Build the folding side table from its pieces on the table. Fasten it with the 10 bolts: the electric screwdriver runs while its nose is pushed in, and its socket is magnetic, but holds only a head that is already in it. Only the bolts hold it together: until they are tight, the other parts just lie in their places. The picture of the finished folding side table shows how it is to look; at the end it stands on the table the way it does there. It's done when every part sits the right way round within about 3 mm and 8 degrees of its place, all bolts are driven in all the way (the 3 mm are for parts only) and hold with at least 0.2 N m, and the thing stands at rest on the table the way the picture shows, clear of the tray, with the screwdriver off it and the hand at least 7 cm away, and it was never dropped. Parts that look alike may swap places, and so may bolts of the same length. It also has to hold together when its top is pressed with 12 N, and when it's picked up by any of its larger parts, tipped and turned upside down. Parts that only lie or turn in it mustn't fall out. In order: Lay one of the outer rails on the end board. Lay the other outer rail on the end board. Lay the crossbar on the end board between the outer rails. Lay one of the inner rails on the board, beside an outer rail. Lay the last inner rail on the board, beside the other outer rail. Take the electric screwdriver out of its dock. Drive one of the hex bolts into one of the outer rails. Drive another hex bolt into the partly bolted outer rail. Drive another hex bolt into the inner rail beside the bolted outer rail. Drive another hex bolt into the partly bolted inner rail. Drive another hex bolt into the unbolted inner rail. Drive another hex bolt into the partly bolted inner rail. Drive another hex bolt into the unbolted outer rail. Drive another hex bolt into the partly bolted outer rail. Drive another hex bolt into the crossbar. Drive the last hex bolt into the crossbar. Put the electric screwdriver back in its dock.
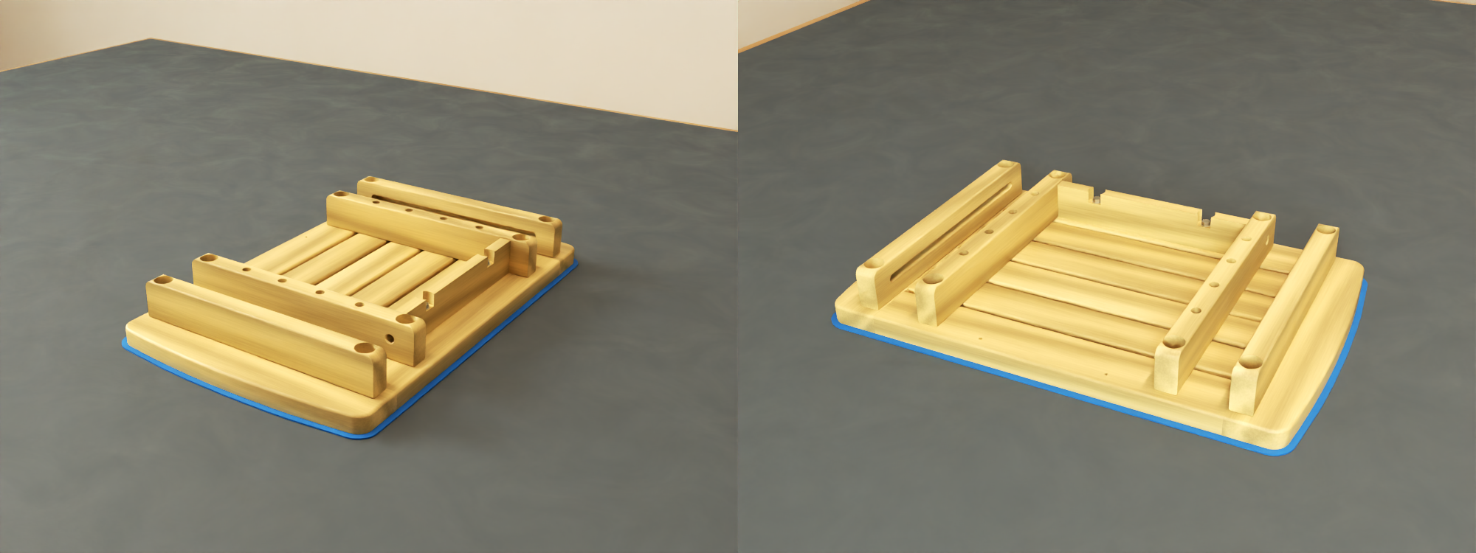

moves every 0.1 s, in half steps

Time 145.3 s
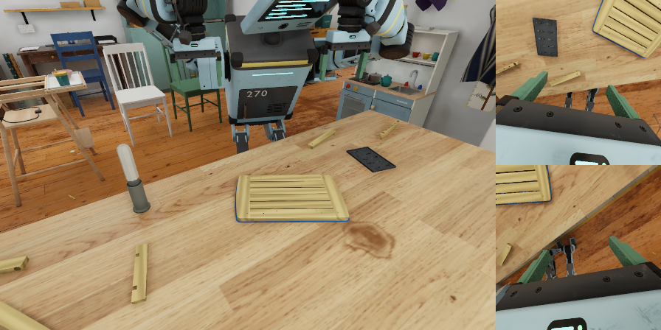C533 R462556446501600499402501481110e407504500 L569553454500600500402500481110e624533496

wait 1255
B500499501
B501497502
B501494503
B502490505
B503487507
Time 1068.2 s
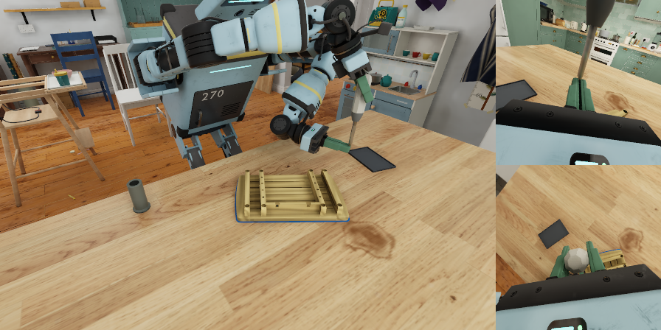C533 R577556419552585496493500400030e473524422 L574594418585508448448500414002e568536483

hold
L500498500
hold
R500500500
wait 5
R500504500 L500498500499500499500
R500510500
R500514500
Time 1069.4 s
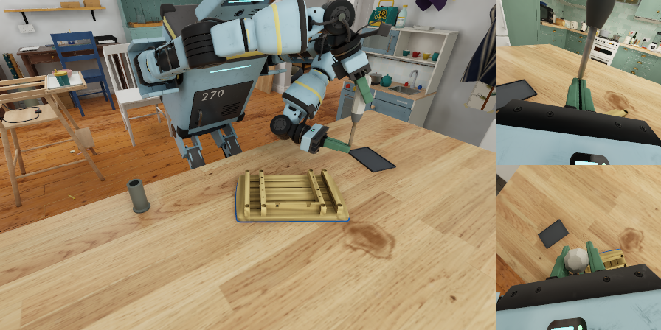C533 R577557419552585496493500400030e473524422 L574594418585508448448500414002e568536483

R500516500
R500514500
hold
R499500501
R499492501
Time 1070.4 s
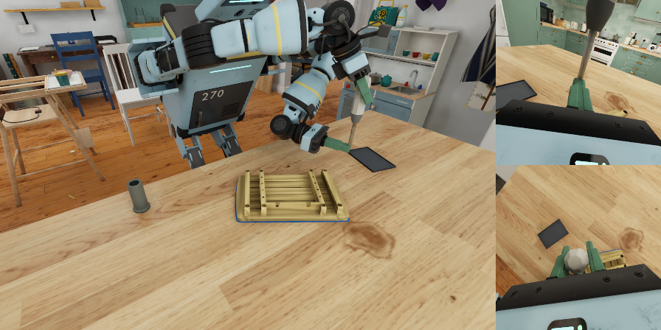C533 R577557418552585496493500400030e473525422 L574594418585507448448500414000e568536483

hold
hold
hold
hold
hold
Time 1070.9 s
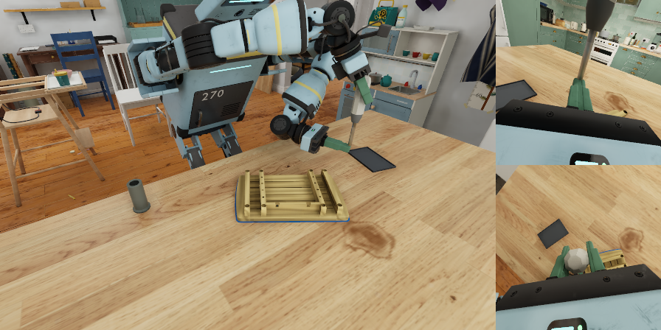C533 R577557419552585496493500400030e473525422 L574594418585507448448500414000e568536483

hold
hold
hold
hold
hold
hold
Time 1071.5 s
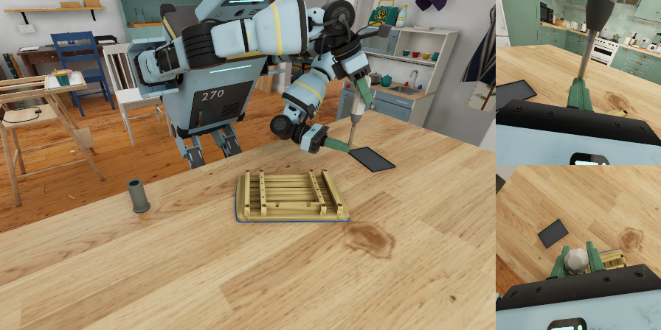C533 R577557419552585496493500400030e473525422 L574594418585507448448500414000e568536483

hold
hold
hold
hold
hold
hold
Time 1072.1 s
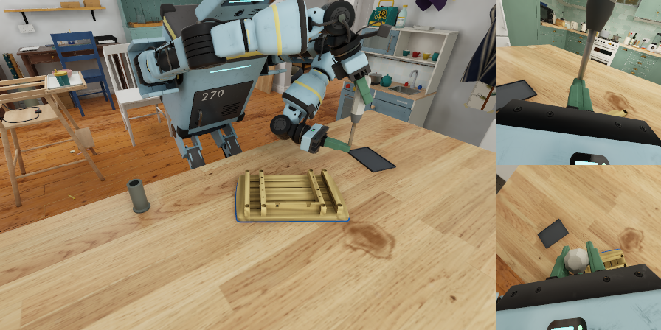C533 R577557419552585496493500400030e473525422 L574594418585507448448500414000e568536483

hold
hold
hold
hold
hold
hold
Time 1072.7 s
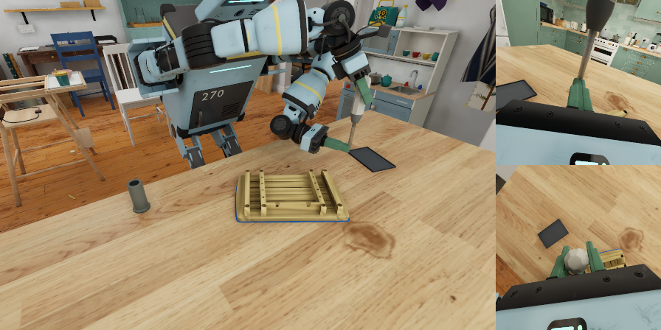C533 R577557419552585496493500400030e473525422 L574594418585507448448500414000e568536483

hold
hold
hold
hold
hold
hold
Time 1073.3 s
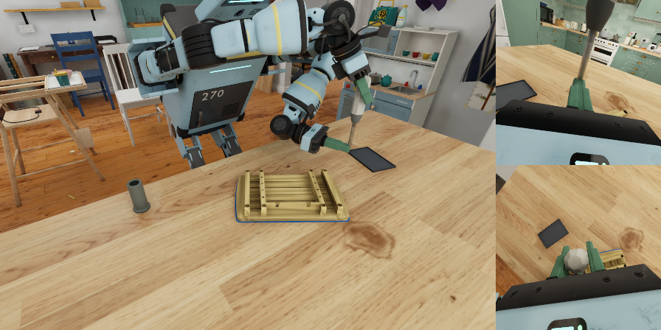C533 R577557419552585496493500400030e473525422 L574594418585507448448500414000e568536483

hold
hold
R500498500 L500500500500500500514
L500500500500500500510
R499496499
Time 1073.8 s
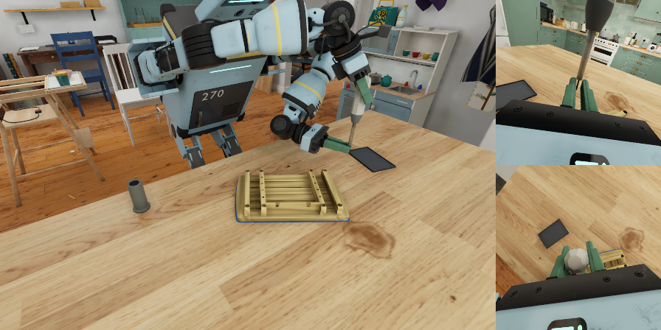C533 R577557419552585496493500400030e473525422 L574594418585507448448500414010e568536483

hold
L494500503
L485500510
L475498520500500503500
L471494533503498508500e494478500
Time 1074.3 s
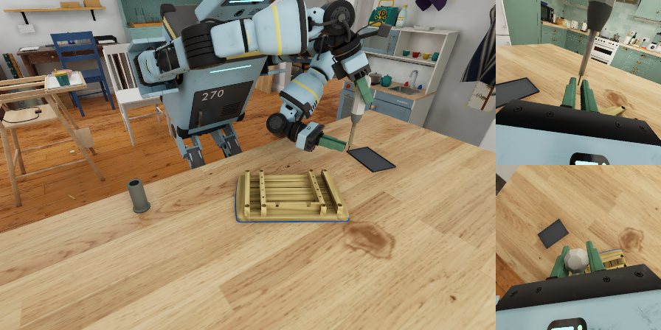C533 R577557418552585496493500400030e473525422 L570594422585509449448500414010e568536483

L486490544506496517500e503458514
L514488549511492524500
R496506499 L538490553515490531500
R493494490 L548482548514490535500
R480506478 L547486550514490535500e572476584
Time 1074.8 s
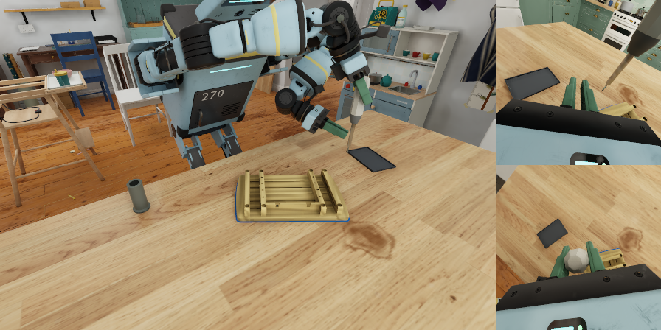C533 R576558417552585496493500400030e472525421 L576590435583537457456496410010e577524495

R464510463 L544484550512490534500
R451512450 L544486550512492534500
R440518441e442510453 L541486550514492532500
R436518434 L538486550514492532500e545500592
R435520430e437514459 L541486550514490535500
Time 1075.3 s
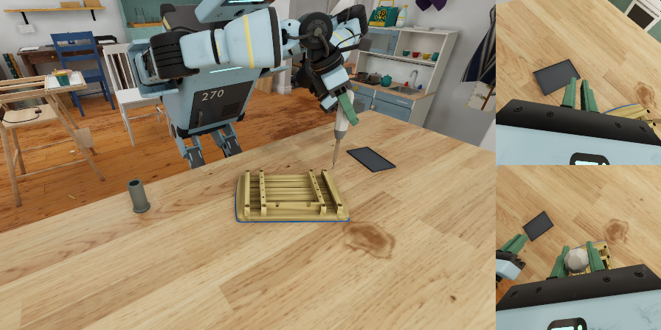C533 R561562401552585496493500400030e458527409 L588587449569566470464495407010e593521520

R437520429 L542484551514490535500e538522588
R437518429 L542482551514490532500
R439522434 L544486553514490532500
R445530442 L539482548514492532500
R461530460 L535482547514492532500
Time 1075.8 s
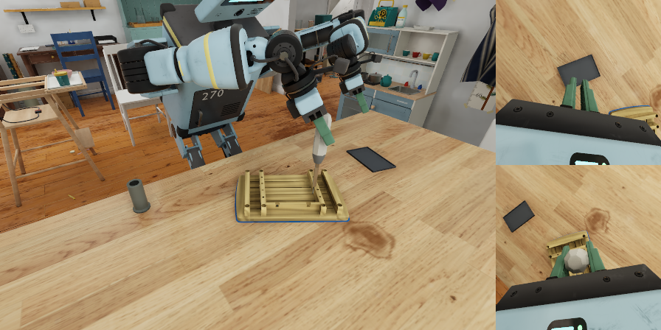C533 R545569383552585496493500400030e443533401 L599581463546588485474497404010e600525542

R483530481 L532486542512492528500
R496526496 L526490533509494522500
R499518501e499504499 L516492524507496515500
R499508501 L509494514503496508500
L503498506
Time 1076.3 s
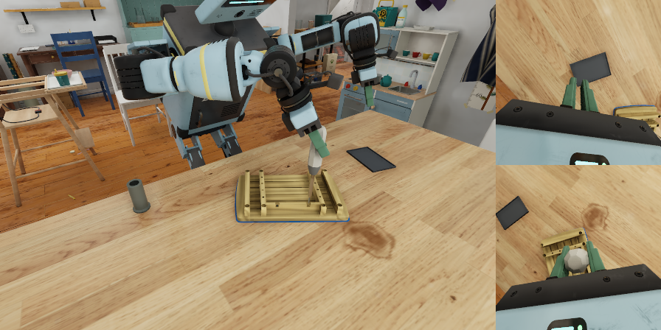C533 R544575382552585496493500400030e440536399 L604579470531595492479499402010e601527550

R500498500 L501498501
hold
hold
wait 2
L500500500501500501500
hold
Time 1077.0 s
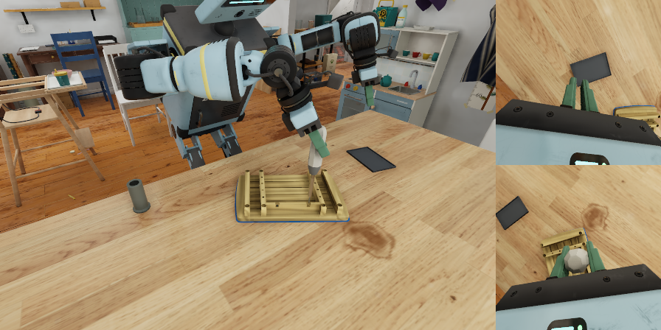C533 R544575382552585496493500400030e440536399 L604579470531595493479500402010e601527550

hold
hold
hold
hold
hold
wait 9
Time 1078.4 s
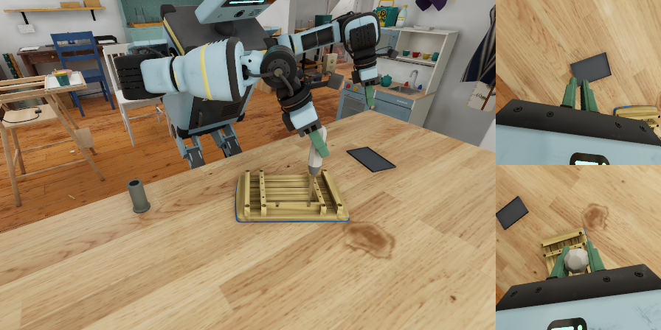C533 R544575382552585496493500400030e440536399 L604579470531595493479500402010e601527550

hold
hold
hold
hold
hold
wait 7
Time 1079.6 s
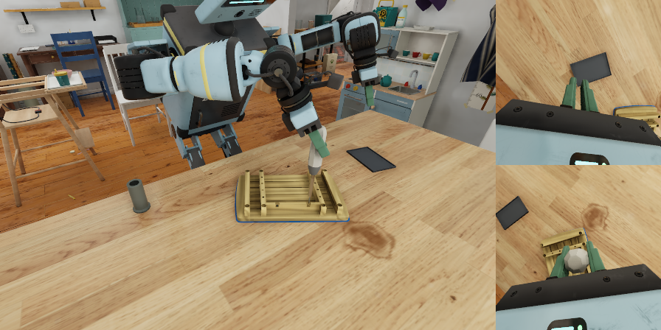C533 R544575382552585496493500400030e440536399 L604579470531595493479500402010e601527550

hold
hold
hold
hold
hold
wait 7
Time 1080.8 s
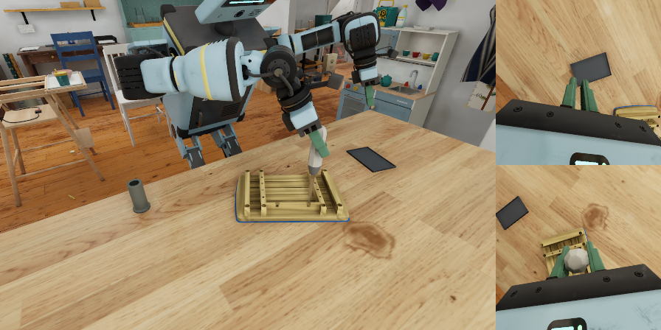C533 R544575382552585496493500400030e440536399 L604579470531595493479500402010e601527550

hold
R499500501
R499502501
R499504501
R500506500
R500506500
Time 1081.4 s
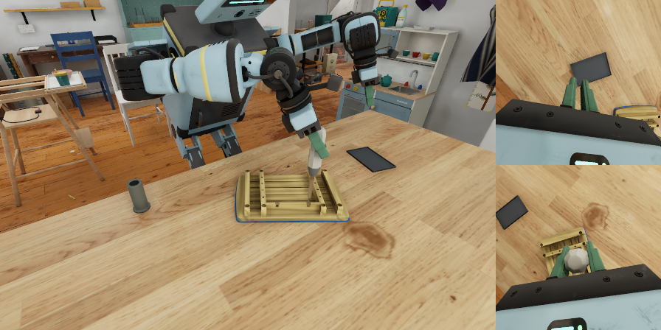C533 R544576382552585496493500400030e440536399 L604579470531595493479500402010e601527550

R500504500
R499504501
R497504500
R499504499
R500504500
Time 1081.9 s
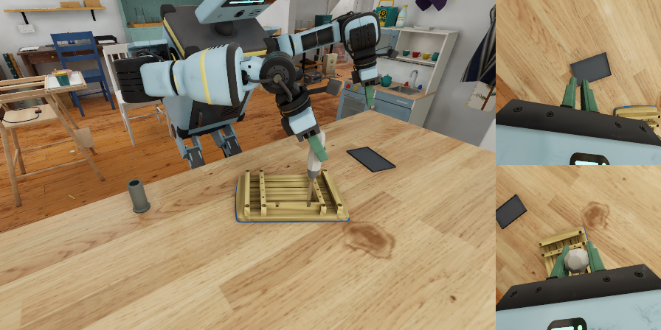C533 R544578382552585496493500400030e440537399 L604579470531595493479500402010e601527550

R501504501
R500504503
R499502501
R500500500
R500500500501500499500
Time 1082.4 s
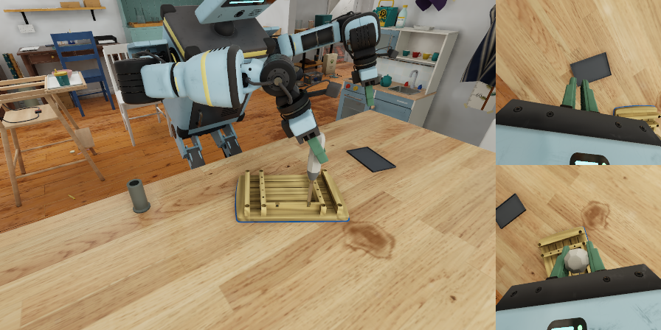C533 R544579382552585496493500400030e440538399 L604579470531595493479500402010e601527550

R500500500
R497502500
R499504501
R500506500
R500506500
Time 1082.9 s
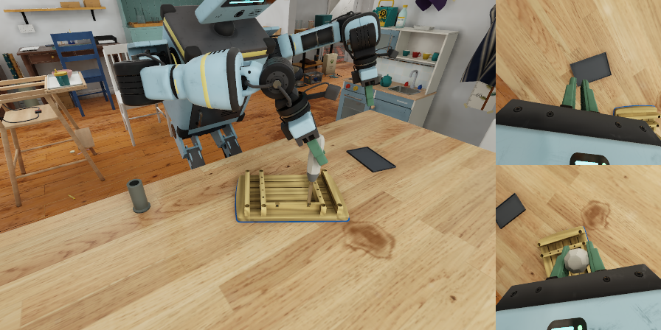C533 R544580382552585496493500400030e439539399 L604579470531595493479500402010e601527550

hold
hold
hold
hold
R500498500
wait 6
R500500500
R500502500
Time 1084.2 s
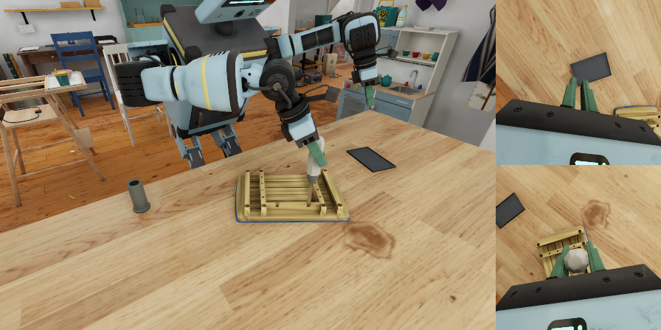C533 R544581382552585496493500400030e439539398 L604579470531595493479500402010e601527550

R501504501
R501506501
R500506500
R499510501
R499512501
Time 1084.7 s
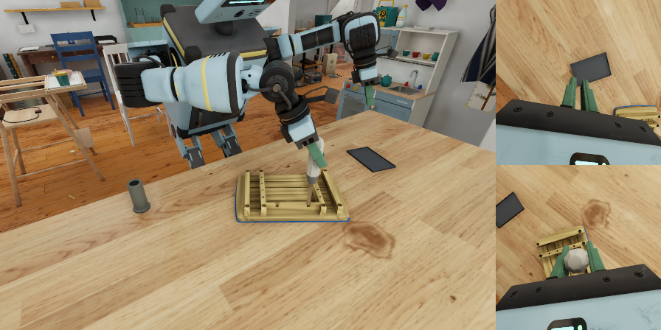C533 R544582382552585496493500400030e439540398 L604579470531595493479500402010e601527550

hold
R501510499e501498501
Le500496500
hold
R501512501
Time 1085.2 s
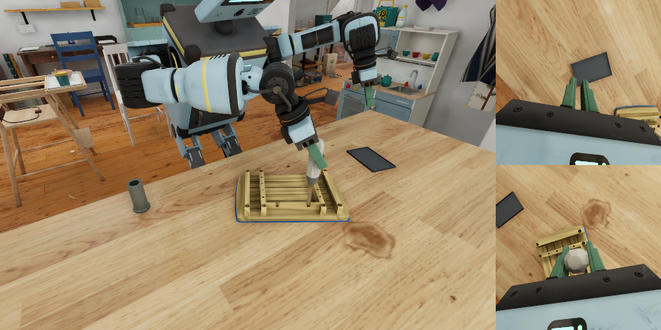C533 R544582382552585496493500400030e439540398 L604579470531595493479500402010e601527550

hold
hold
R500510500
hold
R500510500
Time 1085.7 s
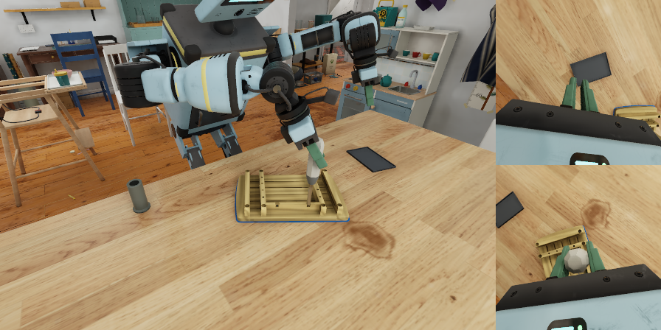C533 R544582382552585496493500400030e439540398 L604579470531595493479500402010e601527550

hold
R500512500
hold
R500512500
hold
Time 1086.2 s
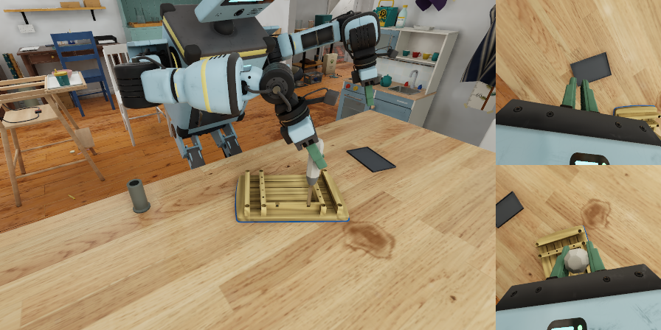C533 R544583382553585496493500400030e439540398 L604579470531595493479500402010e601527550

hold
hold
R500512500
hold
hold
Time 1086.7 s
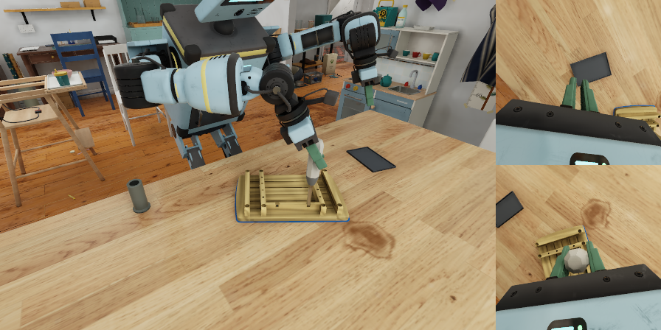C533 R544583382553585496493500400030e439540398 L604579470531595493479500402010e601527550

hold
R503512500
hold
hold
R500512500e500498500
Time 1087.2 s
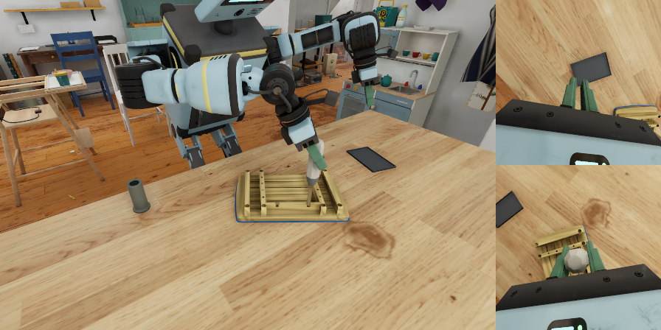C533 R544583382552585496493500400030e439540398 L604579470531595493479500402010e601527550

Le500500500
Re500504500
R501514501 Le500506500
Re503500500 L501496499499500499500
Le500508500
